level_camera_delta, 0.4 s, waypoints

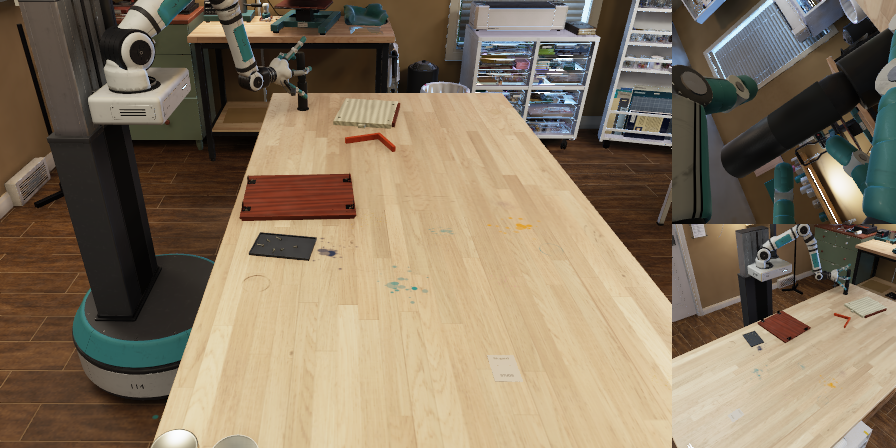R -141 575 2133, 65 2 76, -76 0 65, 75, tips 0 -45 146, 108 -35 134, 27 37 146, -27 37 146, -111 -36 131. Base. Camera 1505, 0 52 86, 100 0 0

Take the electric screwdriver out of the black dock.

R451487444500500500501t500500500i502500498m500500500r500500500l497499497 B500500500
